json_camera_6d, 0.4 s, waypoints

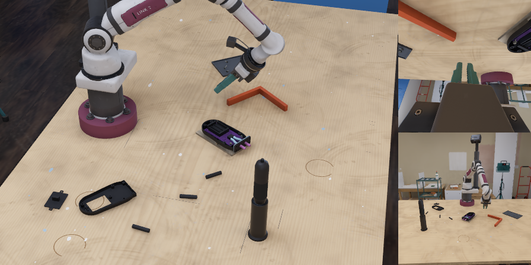R 61 -134 1968, -57 44 69, -43 55 -71, 10. Camera 1160, -1 -80 -60
{"arm": {"position": [0.061, -0.134, 1.968], "rotation": [0.697, 0.706, 0.126, -0.431, 0.553, -0.713], "gripper": 0.010}}

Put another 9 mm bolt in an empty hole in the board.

{"arm": {"position": [0.066, -0.156, 1.998], "rotation": [0.851, 0.401, 0.338, 0.027, 0.610, -0.792], "gripper": 0.010}}
